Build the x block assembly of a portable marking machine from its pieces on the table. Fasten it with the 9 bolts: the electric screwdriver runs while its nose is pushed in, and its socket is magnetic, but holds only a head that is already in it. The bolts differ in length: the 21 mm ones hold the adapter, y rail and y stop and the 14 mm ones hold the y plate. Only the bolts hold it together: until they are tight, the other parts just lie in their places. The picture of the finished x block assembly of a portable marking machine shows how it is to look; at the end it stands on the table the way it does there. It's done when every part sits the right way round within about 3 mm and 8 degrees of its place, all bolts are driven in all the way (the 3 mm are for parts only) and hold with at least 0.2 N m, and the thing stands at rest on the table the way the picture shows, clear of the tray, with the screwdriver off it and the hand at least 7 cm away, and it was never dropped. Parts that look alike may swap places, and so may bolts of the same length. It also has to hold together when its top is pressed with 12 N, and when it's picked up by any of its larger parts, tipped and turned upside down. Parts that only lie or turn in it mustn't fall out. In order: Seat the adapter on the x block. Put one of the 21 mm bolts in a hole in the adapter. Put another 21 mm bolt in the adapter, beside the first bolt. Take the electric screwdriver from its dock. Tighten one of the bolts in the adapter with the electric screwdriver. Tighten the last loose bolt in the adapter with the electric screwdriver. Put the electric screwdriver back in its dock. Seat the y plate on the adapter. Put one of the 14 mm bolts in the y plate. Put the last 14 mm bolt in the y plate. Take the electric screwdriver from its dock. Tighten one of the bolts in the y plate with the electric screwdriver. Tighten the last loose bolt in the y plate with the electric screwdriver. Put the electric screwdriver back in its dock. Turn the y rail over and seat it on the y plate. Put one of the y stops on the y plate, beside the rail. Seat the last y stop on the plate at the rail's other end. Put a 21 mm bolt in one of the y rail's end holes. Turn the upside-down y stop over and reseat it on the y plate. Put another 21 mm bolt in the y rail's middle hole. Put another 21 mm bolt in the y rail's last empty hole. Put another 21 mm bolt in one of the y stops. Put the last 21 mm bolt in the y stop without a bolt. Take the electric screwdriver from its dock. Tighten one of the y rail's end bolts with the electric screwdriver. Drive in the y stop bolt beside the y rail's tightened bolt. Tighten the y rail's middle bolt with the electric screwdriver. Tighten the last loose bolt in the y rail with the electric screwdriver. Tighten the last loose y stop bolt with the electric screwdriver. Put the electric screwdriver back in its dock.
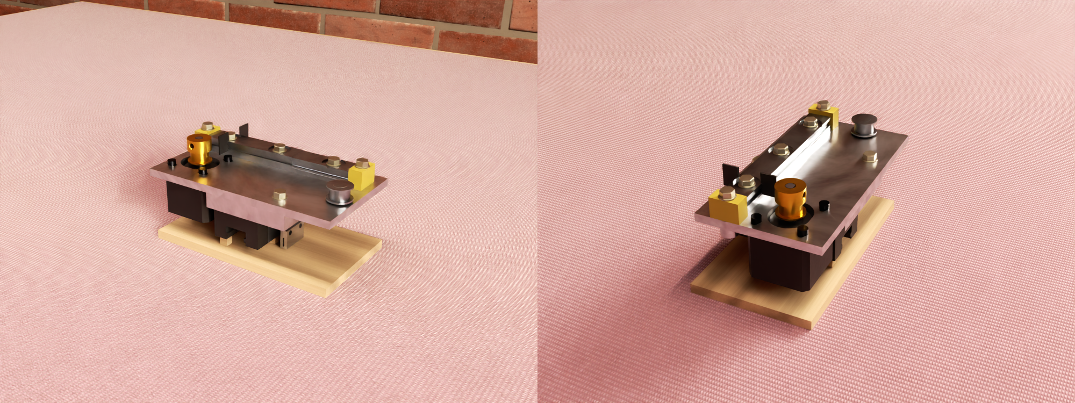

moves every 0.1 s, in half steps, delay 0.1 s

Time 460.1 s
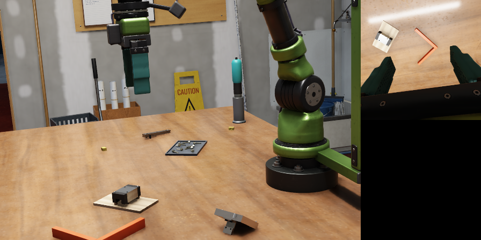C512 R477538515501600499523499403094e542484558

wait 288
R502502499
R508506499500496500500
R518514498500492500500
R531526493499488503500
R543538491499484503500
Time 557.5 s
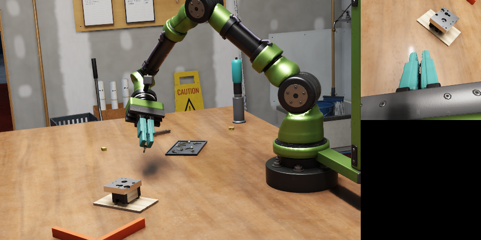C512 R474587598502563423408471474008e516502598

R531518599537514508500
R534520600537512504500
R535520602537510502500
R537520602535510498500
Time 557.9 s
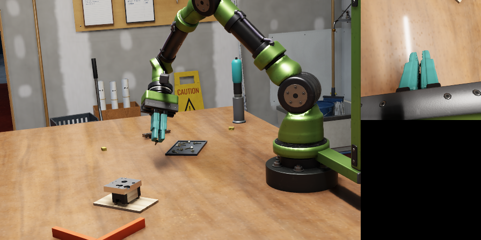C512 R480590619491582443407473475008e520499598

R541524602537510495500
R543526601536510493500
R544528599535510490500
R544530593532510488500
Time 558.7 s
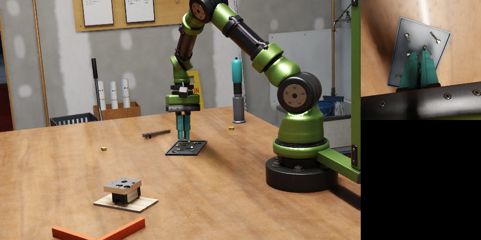C512 R497602659497599488402495479008e517503603

R511526517
R504518505502500499500
R500510500
R499504498
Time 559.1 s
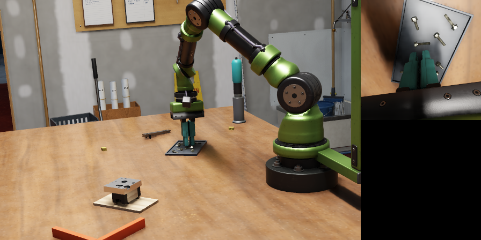C512 R500608664500600493402499481008e515506605

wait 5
R500502500500500500515
R500502500500500500504
hold
hold
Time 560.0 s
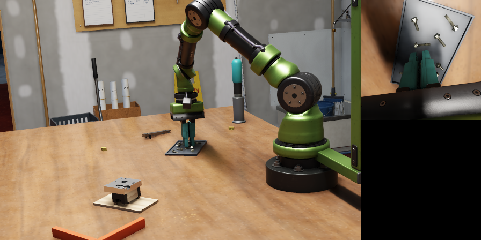C512 R500608664500600494402499481008e515506605

R500500500
hold
hold
hold
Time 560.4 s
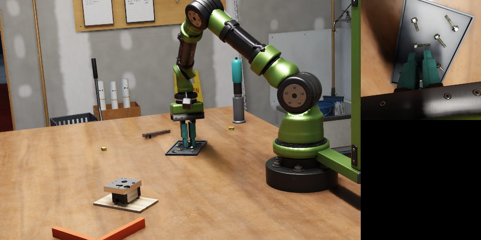C512 R500608664500600494402499481012e515506605

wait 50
R500494500
R498488501
R498478507502504499500
R497468516506508500504
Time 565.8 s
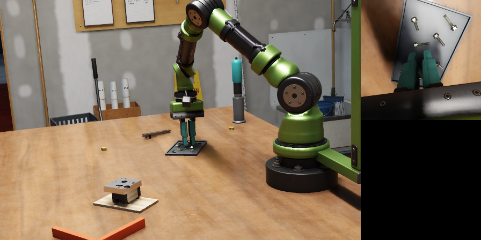C512 R500607664500600494402499481012e515506605

R498464524509510501500
R498464529511510500500
R497470527511510500500
R497480520509508501500
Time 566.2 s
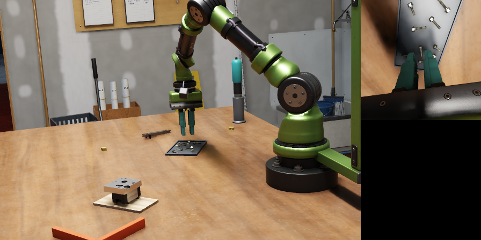C512 R500599669499600501401499488016e516504603

R498490513
hold
hold
hold
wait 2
